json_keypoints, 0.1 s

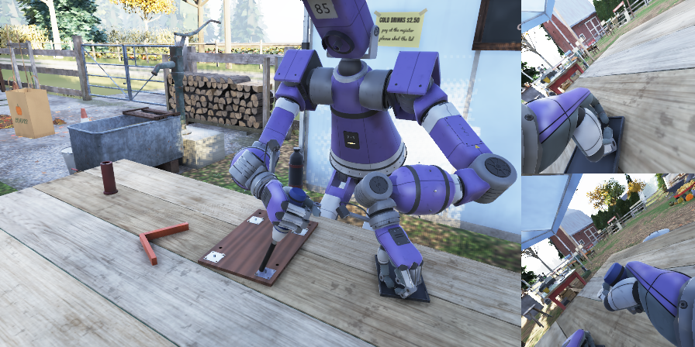R 603 165 164, -29 89 -34, 95 31 1, 0, tips 35 64 102, 20 38 68, 6 36 68, -9 33 62. L 518 305 -1, 6 9 -99, -55 -83 -11, 2, tips 17 -34 106, 18 -60 108, 6 -43 74, -10 -40 66. Base. Camera 1186 430 498, -77 -54 -35, -58 82 0
{"right": {"points": [637.6, 57.9, 205.0, 593.3, 161.9, 163.6, 612.3, 168.1, 163.8], "thumb": [34.6, 64.3, 102.3], "index": [19.7, 37.5, 68.4], "middle": [5.8, 36.4, 68.0], "ring": [-9.3, 33.1, 62.3]}, "left": {"points": [510.3, 293.4, 118.3, 511.7, 295.4, -2.2, 524.0, 313.8, 0.3], "thumb": [17.3, -34.3, 105.6], "index": [18.1, -59.8, 107.5], "middle": [6.5, -43.3, 73.8], "ring": [-10.0, -40.1, 65.9]}, "base": [0.0, 0.0, 0.000]}

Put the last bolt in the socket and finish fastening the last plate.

{"right": {"points": [637.9, 58.2, 206.1, 593.6, 161.9, 163.9, 612.6, 168.2, 164.1], "thumb": [33.6, 66.9, 100.7], "index": [20.2, 44.5, 57.4], "middle": [6.1, 43.4, 58.0], "ring": [-10.5, 44.2, 53.4]}, "left": {"points": [510.4, 293.4, 116.7, 512.2, 296.5, -3.6, 523.2, 313.1, -1.4], "thumb": [18.3, -37.5, 105.0], "index": [19.1, -57.2, 106.6], "middle": [6.5, -43.3, 70.8], "ring": [-10.0, -40.1, 62.9]}}
